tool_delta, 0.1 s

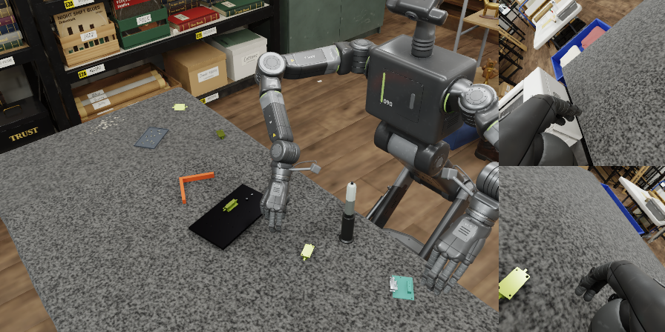R 37 1063 1075, -1 100 -1, -35 -1 -94, 48, tips 15 15 124, 24 78 125, 7 78 125, -10 40 66, -21 39 60. L 378 840 687, 0 100 1, 80 -1 60, 96, tips 15 12 123, 21 -106 124, 4 -106 125, -13 -107 122, -28 -104 102. Base. Camera 1155, -3 61 79, 100 5 0

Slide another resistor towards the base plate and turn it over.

R511505498500500480501t500500500i500499500m500500500r500500500l500500500 L500500500500500500500t500500500 B500500500
